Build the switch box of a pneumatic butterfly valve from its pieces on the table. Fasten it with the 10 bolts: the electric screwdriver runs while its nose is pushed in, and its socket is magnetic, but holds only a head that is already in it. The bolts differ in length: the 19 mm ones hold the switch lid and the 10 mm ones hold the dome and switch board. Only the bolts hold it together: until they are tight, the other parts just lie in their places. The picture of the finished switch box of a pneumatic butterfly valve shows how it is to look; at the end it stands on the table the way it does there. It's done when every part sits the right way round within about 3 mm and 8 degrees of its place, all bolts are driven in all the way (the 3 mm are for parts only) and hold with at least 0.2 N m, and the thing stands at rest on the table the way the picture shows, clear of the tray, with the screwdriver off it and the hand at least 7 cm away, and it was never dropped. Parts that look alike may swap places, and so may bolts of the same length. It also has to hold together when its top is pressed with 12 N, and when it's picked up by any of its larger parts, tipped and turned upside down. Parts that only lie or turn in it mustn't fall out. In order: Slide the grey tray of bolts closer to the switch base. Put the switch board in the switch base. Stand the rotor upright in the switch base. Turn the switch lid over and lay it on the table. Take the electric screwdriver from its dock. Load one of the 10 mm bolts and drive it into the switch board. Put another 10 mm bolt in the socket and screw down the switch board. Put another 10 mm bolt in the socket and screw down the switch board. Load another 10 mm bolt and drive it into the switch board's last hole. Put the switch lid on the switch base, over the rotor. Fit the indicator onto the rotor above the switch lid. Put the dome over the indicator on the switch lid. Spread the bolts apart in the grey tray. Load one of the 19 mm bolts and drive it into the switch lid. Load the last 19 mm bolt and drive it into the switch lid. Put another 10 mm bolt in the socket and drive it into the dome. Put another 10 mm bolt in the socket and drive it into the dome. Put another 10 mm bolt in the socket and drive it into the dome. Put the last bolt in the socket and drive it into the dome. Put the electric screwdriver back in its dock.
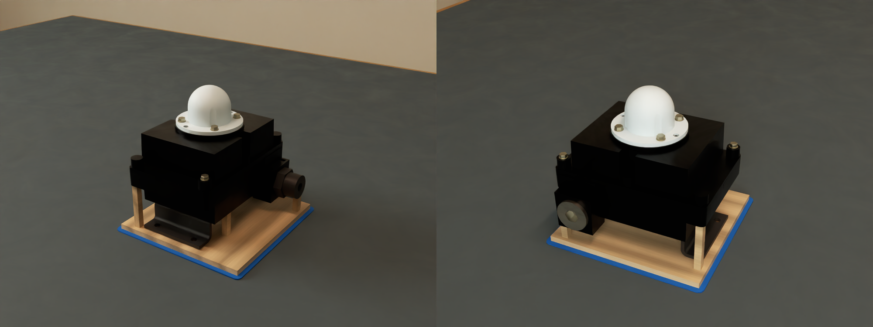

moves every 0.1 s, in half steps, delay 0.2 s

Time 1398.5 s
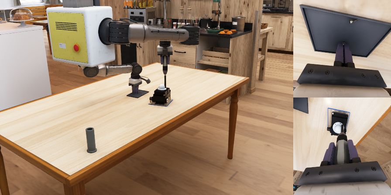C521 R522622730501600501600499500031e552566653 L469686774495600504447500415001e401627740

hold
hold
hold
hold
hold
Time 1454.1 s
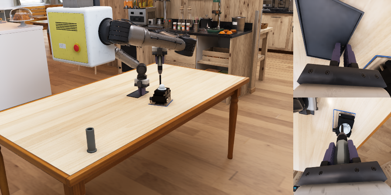C521 R513622733502600501600498499031e547580657 L486685762499600497592500461013e417592761

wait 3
L496502500
L494502502
L490502504
L486504506
L484504505
L484502505
L484502507e496492508
L486504508
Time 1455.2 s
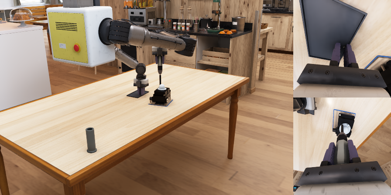C521 R513622733502600501600498499031e547580657 L484685763500600497592499461013e416592762

L490500506
L488500504
L490500504
L492498504500500500496
L496488500500494500500
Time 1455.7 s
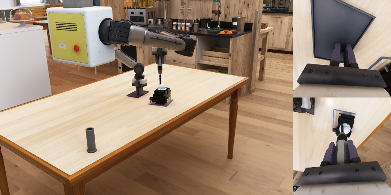C521 R513622733502600501600498499031e547580657 L481685765499600497592500461013e414590764

L498476496498484502500
L504468492494462502500
L506466490492442502500
L506470490492442502500
L504478490492454502500e496486508
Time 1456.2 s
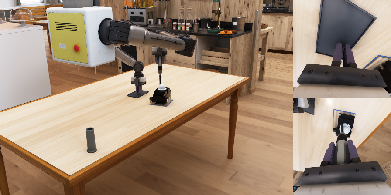C521 R513622733502600501600498499031e547580657 L481681765499600496596500473008e412588766

L502488492494472500500
hold
hold
hold
hold
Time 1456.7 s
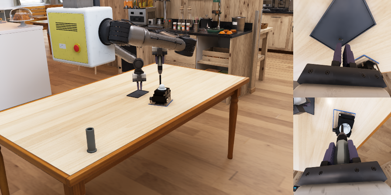C521 R513622733502600501600498499031e547580657 L482676764501600490600500508008e411585768

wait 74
L498500498500494500500
L500500498500482500500
L500500498502462500500
L502502498502442500500
L502500498500428498500
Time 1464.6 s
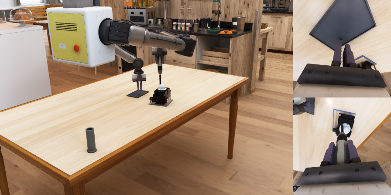C521 R513622733502600501600498499031e547580657 L482676764502600490599500516008e410585768

L504500498500422498500e494494506
L502500496498420498500
L504500496498420498500
L502500496496420496500e492496504
L502500498494422496500
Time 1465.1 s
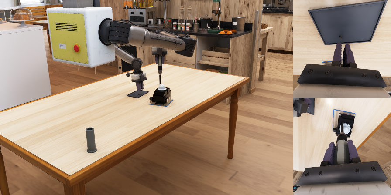C521 R513622733502600501600498499031e547580657 L483676765508599494569499572008e409585769

L502500498494436496500
L502502498496454496500
L500502498498474498500
hold
L498500498
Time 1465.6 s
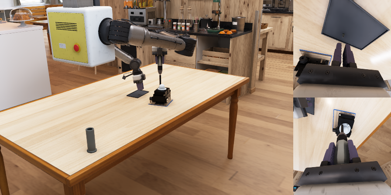C521 R513622733502600501600498499031e547580657 L483676766514599497521500598008e406585770

hold
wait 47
L498504498
L500514498
L504528498
L506538498
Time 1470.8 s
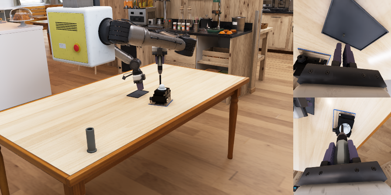C521 R513622733502600501600498499031e547580657 L483676766514599497519501598008e406585770

L506540498
L502530498
L500518498e508506494
L498510500
L498508500
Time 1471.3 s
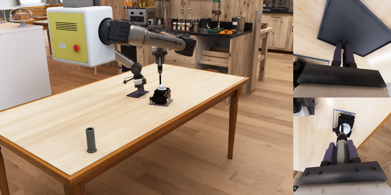C521 R513622733502600501600498499031e547580657 L485684765514599496519501598008e409591766

L498506500
L498506498
hold
L498506498500500500492
hold
hold
